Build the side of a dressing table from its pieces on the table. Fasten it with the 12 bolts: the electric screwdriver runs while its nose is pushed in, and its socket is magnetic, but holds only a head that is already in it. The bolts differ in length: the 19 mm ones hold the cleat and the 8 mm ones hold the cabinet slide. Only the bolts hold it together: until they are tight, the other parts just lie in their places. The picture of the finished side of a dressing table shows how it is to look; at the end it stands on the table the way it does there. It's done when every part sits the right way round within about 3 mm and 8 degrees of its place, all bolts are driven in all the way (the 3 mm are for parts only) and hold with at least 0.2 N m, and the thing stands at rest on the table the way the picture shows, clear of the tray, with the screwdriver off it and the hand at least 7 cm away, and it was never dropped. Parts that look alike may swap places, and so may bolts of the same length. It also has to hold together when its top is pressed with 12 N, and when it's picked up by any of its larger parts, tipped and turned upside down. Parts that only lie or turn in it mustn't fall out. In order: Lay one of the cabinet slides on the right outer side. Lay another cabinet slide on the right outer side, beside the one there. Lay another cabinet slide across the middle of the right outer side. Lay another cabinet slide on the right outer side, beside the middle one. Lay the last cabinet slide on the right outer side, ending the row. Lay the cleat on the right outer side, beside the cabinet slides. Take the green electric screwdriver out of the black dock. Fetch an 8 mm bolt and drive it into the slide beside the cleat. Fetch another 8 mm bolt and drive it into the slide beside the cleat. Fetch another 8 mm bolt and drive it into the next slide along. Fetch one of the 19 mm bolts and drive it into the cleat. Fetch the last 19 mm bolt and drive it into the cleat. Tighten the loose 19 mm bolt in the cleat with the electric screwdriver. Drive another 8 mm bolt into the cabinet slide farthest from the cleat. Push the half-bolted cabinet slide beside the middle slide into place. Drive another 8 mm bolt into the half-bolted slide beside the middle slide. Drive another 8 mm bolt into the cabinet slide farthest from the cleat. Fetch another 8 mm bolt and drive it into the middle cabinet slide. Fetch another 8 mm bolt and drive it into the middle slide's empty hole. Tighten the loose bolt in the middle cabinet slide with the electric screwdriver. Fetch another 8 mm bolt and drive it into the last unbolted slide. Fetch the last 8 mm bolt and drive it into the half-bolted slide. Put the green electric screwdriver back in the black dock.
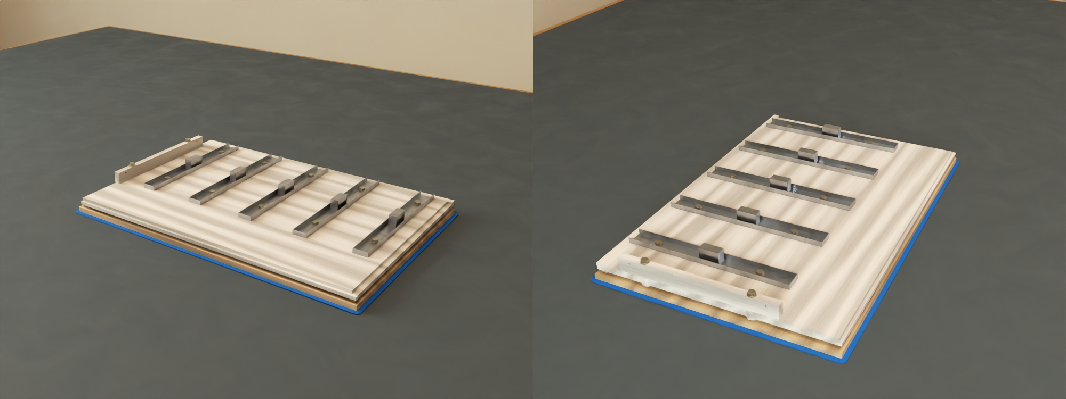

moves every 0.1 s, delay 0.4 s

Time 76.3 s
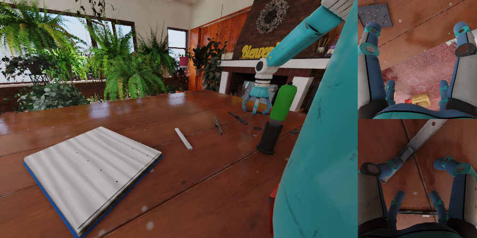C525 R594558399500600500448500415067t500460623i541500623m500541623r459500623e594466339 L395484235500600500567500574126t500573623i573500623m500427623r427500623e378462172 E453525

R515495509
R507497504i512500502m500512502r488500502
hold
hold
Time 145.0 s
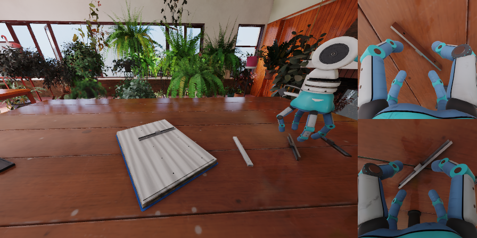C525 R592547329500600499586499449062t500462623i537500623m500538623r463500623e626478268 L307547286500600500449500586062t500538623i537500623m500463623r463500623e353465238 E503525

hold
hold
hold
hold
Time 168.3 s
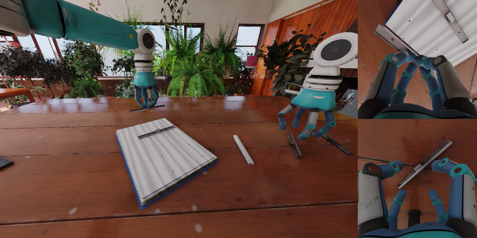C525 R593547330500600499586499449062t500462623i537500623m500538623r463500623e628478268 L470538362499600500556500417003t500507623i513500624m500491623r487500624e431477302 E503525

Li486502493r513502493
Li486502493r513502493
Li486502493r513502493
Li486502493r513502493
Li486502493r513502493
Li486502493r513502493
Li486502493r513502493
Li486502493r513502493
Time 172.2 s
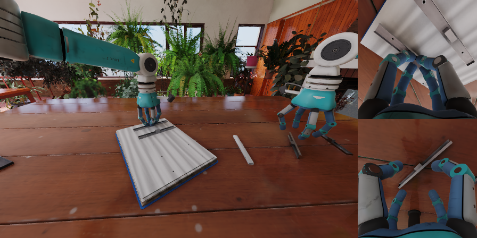C525 R593547330500600500586500449062t500462623i537500623m500538623r463500623e628478269 L472554357500600501556500417003t500507623i513500624m500491623r487500624e428486301 E503525

Li486502493m501504498r513502493
Li486502493m501504498r513502493
Li486502493m501504498r513502493
Li486502493m501504498r513502493
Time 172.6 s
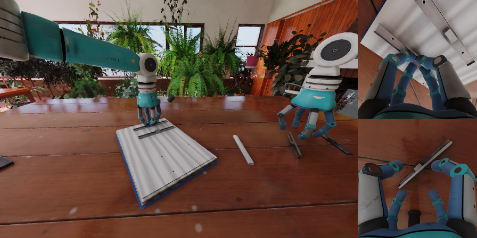C525 R593547330500600500586500449062t500462623i537500623m500538623r463500623e628478269 L472555357500600501556500417003t500507623i513500624m500491623r487500624e428486301 E503525

Li486502493m501504498r513502493
Li486502493r513502493
Li486502493r513502493
Li486502493r513502493
Li486502493r513502493
Li486502493r513502493
Li486502493r513502493
Li486502493r513502493
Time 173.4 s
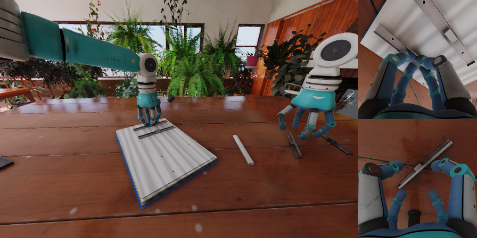C525 R593547330500600499586500449062t500462623i537500623m500538623r463500623e628478269 L472555357500600501556500417003t500507623i513500624m500490623r487500624e428486301 E503525

Li486502493r513502494
Li486502493r513502494
Li486502493r513502493
Li486502493r513502493
Li486502493r513502493
Li486502493r513502493
L500499499i486502493r513502493
L500497499i486502493r513502493
Li486502493r513502493
L500497499500501500500i486502493r513502493
L501498499i486502493r513502493
L500500499t500498498i486502493r513502493
Li486502493r513502493
Li486502493r513502493
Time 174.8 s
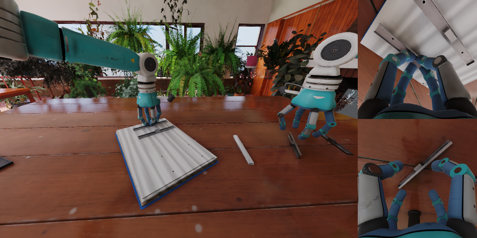C525 R593547330500600499586499449062t500462623i537500623m500538623r463500623e628478268 L472554357500600500556500417004t500507623i513500624m500490623r487500624e428486301 E503525

Li486502493r513502493
Li486502493r513502493
Li486502493r513502493
Li486502493r513502493
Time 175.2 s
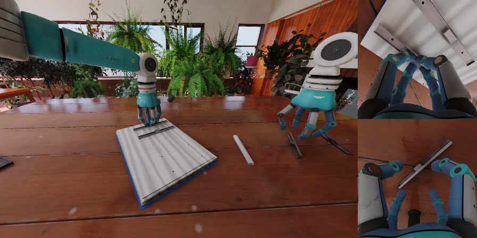C525 R593547330500600499586499449062t500462623i537500623m500538623r463500623e628478268 L472554357500600500555500417003t500507622i513500624m500490623r487500624e428486301 E503525

Li486502493r513502493
Li486502493r513502493
Li486502493r513502493
Li486502493r513502493
Li486502493r513502493
Li486502493r513502493
Li486502493r513502493
Li486502493r513502494
Li486502493r513502494
Li486502493r513502493
Li486502493r513502493
Li486502493r513502493
Li486502493r513502493
Li486502493r513502493
Li486502493r513502493
Li486502493r513502493
Li486502493r513502493
Li486502493r513502493
Li486502493r513502493
Lt500499500i492501497m500503499r507501497
Lt500499500i499500500m500501500r501500500
Lt500501500i501500500m500498500r499500500
Lt500503500i502500500m500497500r498500500
L500500500t500504499i503500499m500495500r497500499
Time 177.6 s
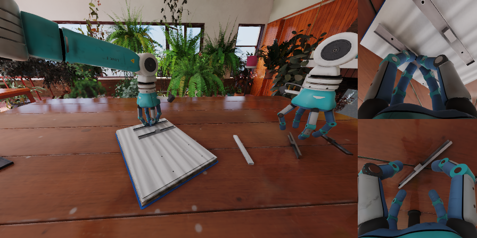C525 R593547330500600499586499449062t500462623i537500623m500538623r463500623e628478268 L472554357500600500555500417003t500507622i513500624m500491623r487500624e428486301 E503525

Lt500508500i507500499m500491500r493500499
Lt500516501i514500499m500482500r486500499
Lt500518501i514500499m500483500r486500499
Li510500500r490500500
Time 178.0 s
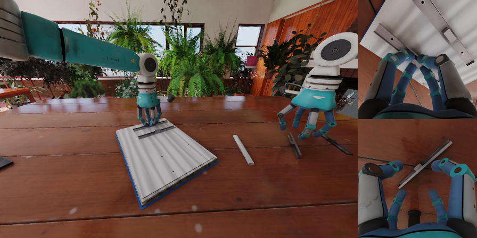C525 R593547330500600499586499449062t500462623i537500623m500538623r463500623e628478268 L472555357500600500555500417007t500509622i515500624m500489622r485500624e428486301 E503525

hold
Li502500500
hold
L500498499
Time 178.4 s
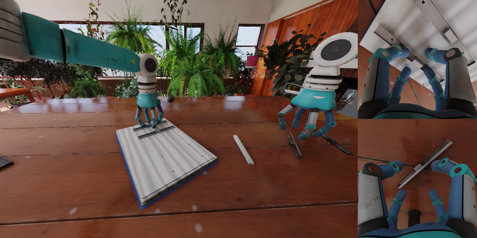C525 R593547330500600499586499449062t500462623i537500623m500538623r463500623e628478268 L472555357500600500555500417040t500526623i527500623m500473623r472500623e428486301 E503525

hold
L500495499
L500489499
L500485499
L500485499
L499489499
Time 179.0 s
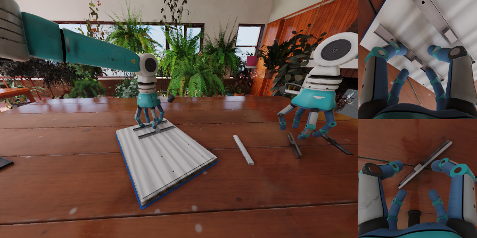C525 R593547330500600499586499449062t500462623i537500623m500538623r463500623e628478268 L472555357500600500556500417048t500530623i531500623m500469623r469500623e428486301 E503525

L500494499
hold
hold
hold
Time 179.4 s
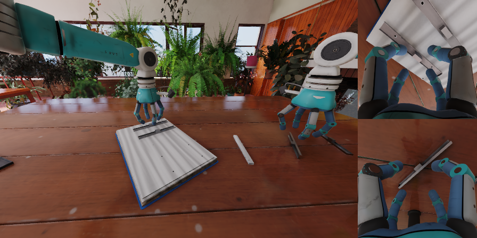C525 R593547330500600499586499449062t500462623i537500623m500538623r463500623e628478268 L472550357500600500555500417048t500530623i531500623m500469623r469500623e427483301 E503525

hold
hold
hold
hold
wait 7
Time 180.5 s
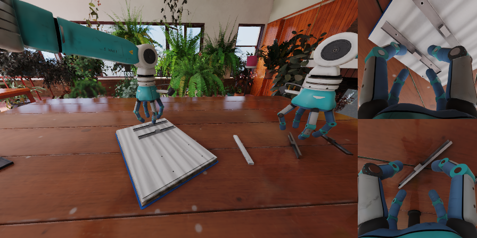C525 R593547330500600499586499449062t500462623i537500623m500538623r463500623e628478268 L472549357500600500555500417048t500530623i531500623m500469623r469500623e427483301 E503525

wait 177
R502499499t500496500i505500500m500504500r495500500 L499497499
R510503501t500495500m500505500 L498488499
R518507502500499500500 L494480496
R520511502 L479480489
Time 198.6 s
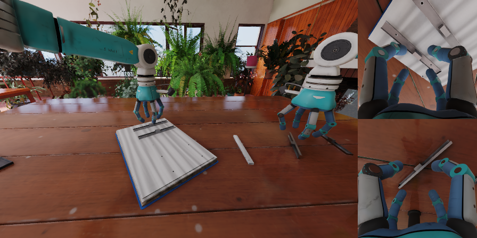C525 R593547330500600499586499449062t500462623i537500623m500538623r463500623e628478268 L472549357500600500555500417048t500530623i531500623m500469623r469500623e427483301 E503525

R517514501 L463484481
R508516500i501500500 L456487478
R504516499 L455486477
R505510497 L456486476
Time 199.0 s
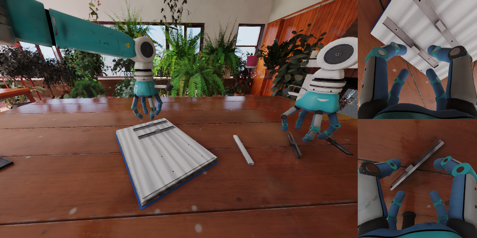C525 R599549331500600499587500450071t500458623i542500623m500542623r458500623e628479268 L470543356500600500555500417048t500530623i531500623m500469623r469500623e424480301 E503525

R507503495 L456487476
R508498495 L461488479
R508497494 L467489482
R508497494 L476491487
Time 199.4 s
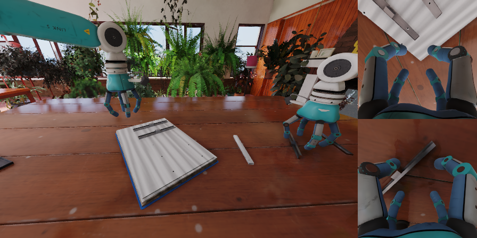C525 R603557331500600499587499450071t500458623i542500623m500542623r458500623e628482267 L451538346500600501556501417048t500530623i531500623m500469623r469500623e402476297 E503525

R507495495t500504500i496500500m500496500r504500500 L483494491
R504489497t500505500i493500499m500493499r507500499 L491497495
R498483499t500516497i477500495m500476494r524500494
R486483501t500528490i462500484m500461483r538500483
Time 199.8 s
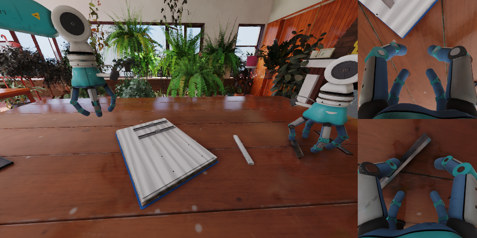C525 R606557329500600499587499450072t500457623i542500623m500542623r458500623e630482265 L435533338500600501555501417048t500530623i531500623m500469623r469500623e385471287 E503525

R476486503t500498501i504500501m500504501r495500501
R475490503
R481493502
R490495500m500511502
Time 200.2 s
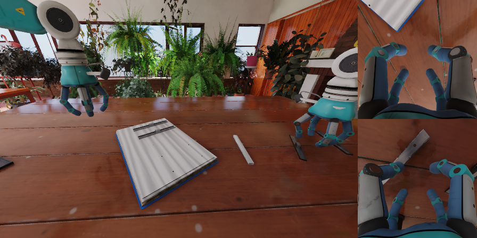C525 R606552328500600499587499450045t500469621i528500621m500528621r473500621e632480263 L432533336500600500555500417048t500530623i531500623m500469623r469500623e381470284 E503525

L500497499
L500498499
hold
hold
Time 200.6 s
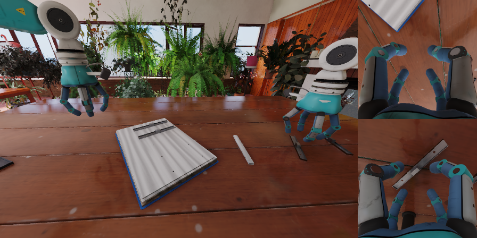C525 R597549329500600499587499450058t500464623i535500623m500535623r464500623e629479267 L432533336500600500555500417048t500530623i531500623m500469623r469500623e381470284 E503525

hold
hold
hold
hold
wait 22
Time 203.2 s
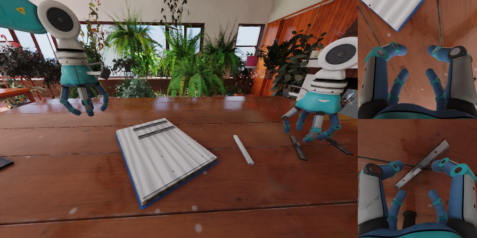C525 R597549329500600499587499450061t500463623i537500623m500537623r462500623e629479267 L432532336500600500555500417048t500530623i531500623m500469623r469500623e381470285 E503525

hold
hold
hold
hold
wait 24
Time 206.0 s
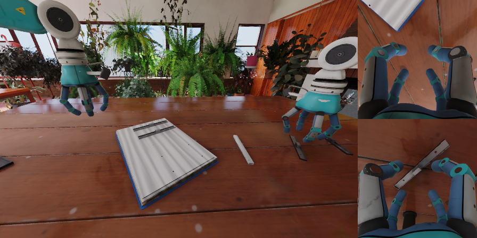C525 R597549329500600499587499450061t500463623i537500623m500537623r462500623e629479267 L432532336500600500555500417048t500530623i531500623m500469623r469500623e381470285 E503525

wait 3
R500502499t500507500i494500500m500494500r506500500
R500509499t500512500i489500500m500488500r512500500
R499514498500500501500t500512500i489500500m500488500r512500500
R499515498t500508500i489500500m500488500r512500500
R500512499501500500500t500506500i496500500m500495500r505500500
R500511499i496500500m500495500r505500500
R500509499t500502499m500497499r503500499
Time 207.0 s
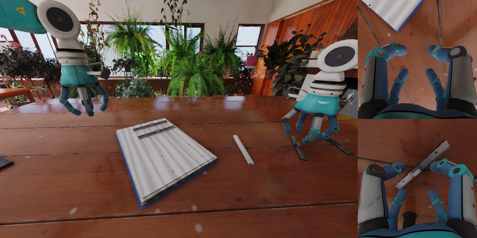C525 R597551329500600499587499450051t500469623i533500623m500533623r467500623e629480267 L432532336500600500555500417048t500530623i531500623m500469623r469500623e381470285 E503525

Rt500505498i492500498m500492497r508500497
Rt500506498i491500497m500491497r509500497
Rt500505498
Rt500503499
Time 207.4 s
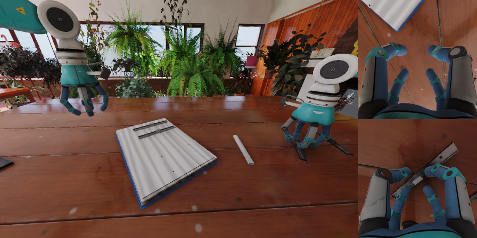C525 R597557329500600500587500450031t500478623i524500623m500523623r477500623e628483267 L432532336500600500555500417048t500530623i531500623m500469623r469500623e381470285 E503525

Rt500502499i497500499m500497499r503500499
Rt500502500
hold
Rm500499500r503500499
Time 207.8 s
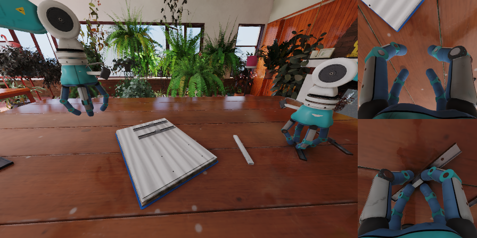C525 R597559329500600500587500450017t500484621i516500621m500514620r485500621e628484267 L432532336500600500555500417048t500530623i531500623m500469623r469500623e381470285 E503525

Rt500501500i497500499m500499500
Rt500501500m500499500
Rt500501500m500499500r503500499
Rt500501500i496500499m500499500
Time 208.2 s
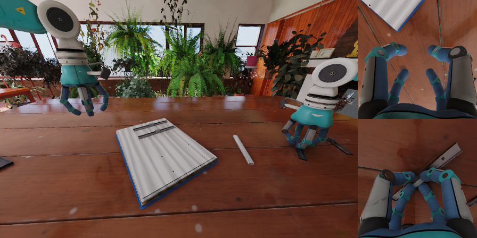C525 R597559329500600500587500450011t500487621i515500620m500511620r486500620e628484267 L432532336500600500555500417048t500530623i531500623m500469623r469500623e381470285 E503525

Rt500501500r504500499
Rm500498500
Rt500501500
hold
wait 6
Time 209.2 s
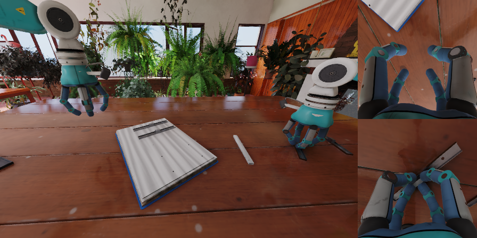C525 R597558329500600500587500450008t500489621i515500621m500510620r487500621e628484267 L432533336500600500555500417048t500530623i531500623m500469623r469500623e381470285 E503525

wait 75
R500495499
R500487499
R500476500
R499465499
R492462498500501500500
R476466499500503500500
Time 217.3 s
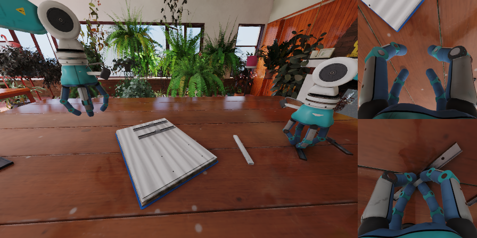C525 R597558329500600500587500450008t500489621i515500621m500510620r487500621e628483267 L432533336500600500555500417048t500530623i531500623m500469623r469500623e381470285 E503525

R461476499500505500500
R451487499500506500500
R448494498500506500500e478499522
R447497498500507500500
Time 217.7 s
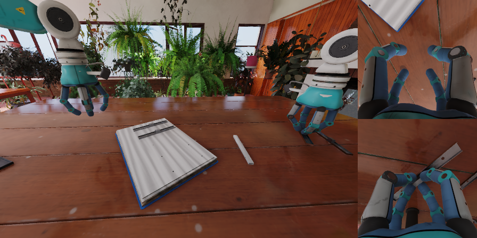C525 R594544329500600500586500449008t500489621i515500621m500510620r487500621e629477266 L432532336500600500555500417048t500530623i531500623m500469623r469500623e381470285 E503525

R447497499500507500500
R447498499500506500500
R447498499500506500500
R447498498500507500500
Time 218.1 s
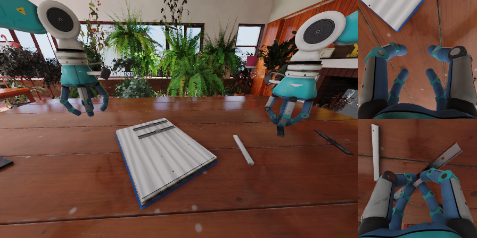C525 R572539328500600500581500441008t500489621i515500621m500510620r487500621e622475274 L432532336500600500555500417048t500530623i531500623m500469623r469500623e381470285 E503525

R448497498500507500500
R448497498500506500500
R448497499500506501500
R447497499500507501500
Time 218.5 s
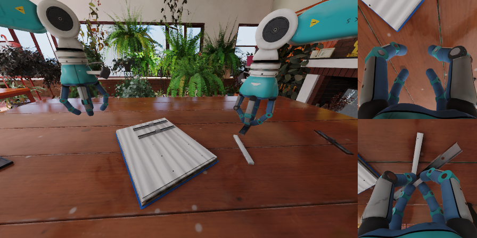C525 R549538328500600500575500434008t500489621i515500621m500510620r487500621e609477284 L432532336500600500555500417048t500530623i531500623m500469623r469500623e381470284 E503525

R446497499501507500500
R447498498501506500500
R450498498500506500500
R457497498500506500500
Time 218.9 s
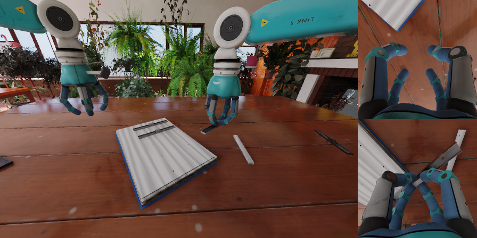C525 R526538328500600500568500426008t500489621i515500621m500510620r487500621e591478291 L432532336500600500555500417048t500530623i531500623m500469623r469500623e381470284 E503525

R465496498501504500500
R474497499501503501500
R484498500
R493498500
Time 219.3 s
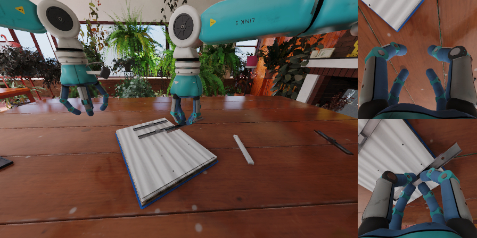C525 R503537327500600500560499420008t500489621i515500621m500510620r487500621e569479294 L432532336500600500555500417048t500530623i531500623m500469623r469500623e381470285 E503525

R498498499500500500500
hold
hold
hold
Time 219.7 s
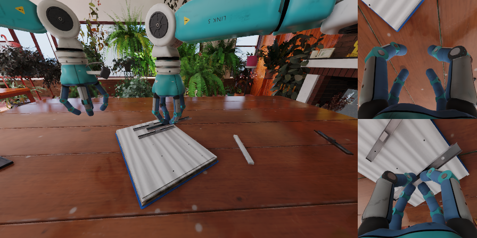C525 R493537327500600500557500418008t500489621i515500621m500510620r487500621e558478293 L432532336500600500555500417048t500530623i531500623m500469623r469500623e381470285 E503525

hold
hold
hold
hold
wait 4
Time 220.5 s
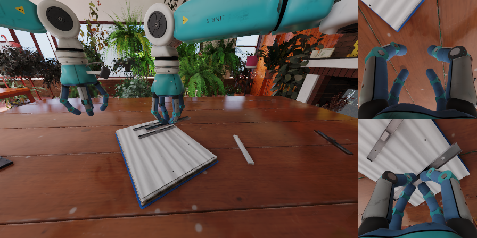C525 R493537327500600500557500418008t500489621i515500621m500510620r487500621e557478293 L432532336500600500555500417048t500530623i531500623m500469623r469500623e381470284 E503525

hold
hold
hold
hold
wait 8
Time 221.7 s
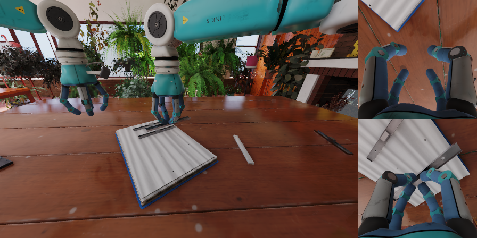C525 R493537327500600500557500418008t500489621i515500621m500510620r487500621e557478293 L432532336500600500555500417048t500530623i531500623m500469623r469500623e381470284 E503525

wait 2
R500499499
R498506501
R495515504
R493522505
R492525506
R493523506
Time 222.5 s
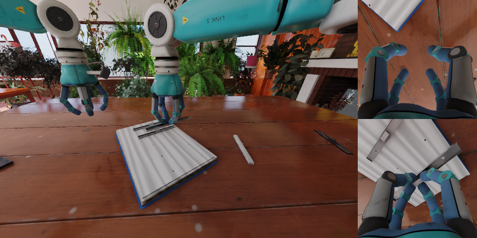C525 R493537327500600500557500418008t500489621i515500621m500510620r487500621e557478293 L432532336500600500555500417048t500530623i531500623m500469623r469500623e381470284 E503525

R494518505
R496512502
R498508500
R499506500
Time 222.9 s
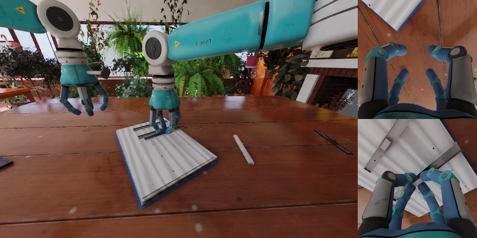C525 R490548330500600500557500418008t500489621i515500621m500510620r487500621e551483292 L432532336500600500555500417048t500530623i531500623m500469623r469500623e381470284 E503525

R500505500
R500502499
R500500499t500501500i495500499m500498499r505500499
hold
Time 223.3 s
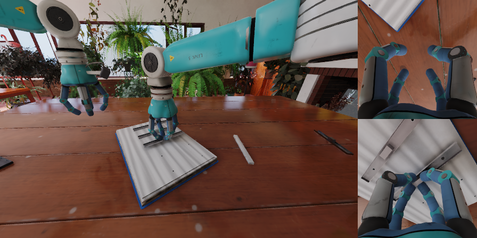C525 R488553331500600500557500418008t500489621i515500621m500510620r487500621e547487290 L432532336500600500555500417048t500530623i531500623m500469623r469500623e381470284 E503525

hold
Rt500502500i496500499m500498500r503500499
hold
Rr504500499
Rt500502499i496500498m500498499r504500498
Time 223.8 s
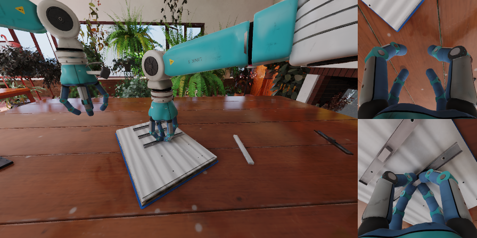C525 R488555332500600500557500418007t500489621i512500621m500509620r490500621e546488289 L432532336500600500555500417048t500530623i531500623m500469623r469500623e381470285 E503525

hold
hold
hold
hold
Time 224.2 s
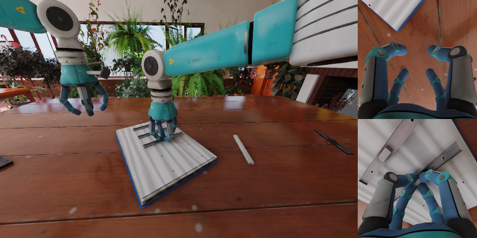C525 R488555331500600500557500418003t500491621i512500621m500508620r490500621e546488289 L432532336500600500555500417048t500530623i531500623m500469623r469500623e381470285 E503525

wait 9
R500498499
R500497499
hold
R501497500500501500500
hold
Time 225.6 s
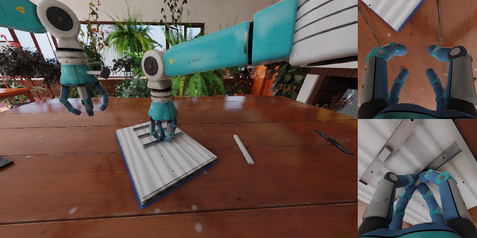C525 R488555331500600500557500418003t500491621i512500621m500508620r490500621e546488289 L432532336500600500555500417048t500530623i531500623m500469623r469500623e381470285 E503525

R500499500
R500500499
hold
hold
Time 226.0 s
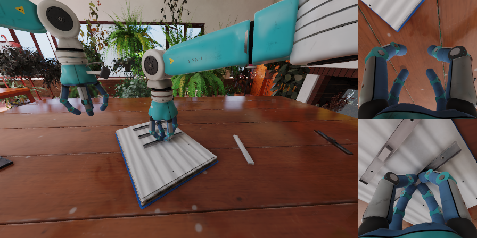C525 R488554331500600500556500417003t500491621i512500621m500508620r490500621e546488289 L432532336500600500555500417048t500530623i531500623m500469623r469500623e381470284 E503525

R500499499
hold
hold
Rt500501500
